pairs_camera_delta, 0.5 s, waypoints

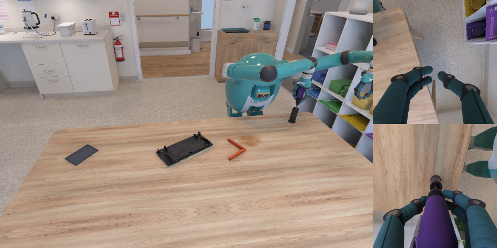R 734 -165 1431, 1 84 55, -30 -52 80, 24, tips 0 -21 144, 12 21 146, -12 20 146. L 1052 -165 1321, 0 84 55, 99 7 -12, 10, tips 0 14 146, 12 -12 146, -12 -13 147. Base. Camera 1586, 0 -84 -55

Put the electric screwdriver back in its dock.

R: position x=-1 y=+20 z=+14 grip=-15 thumb thumb_x=+0 thumb_y=+28 thumb_z=-14 index index_x=+0 index_y=-25 index_z=-11 middle middle_x=+0 middle_y=-21 middle_z=-8 | L: position x=+0 y=+0 z=+0 grip=-1 thumb thumb_x=+0 thumb_y=-1 thumb_z=-1 index index_x=+0 index_y=+0 index_z=+0 middle middle_x=+0 middle_y=+1 middle_z=+0 | base forward=+0 left=+0 turn_left=+0.0
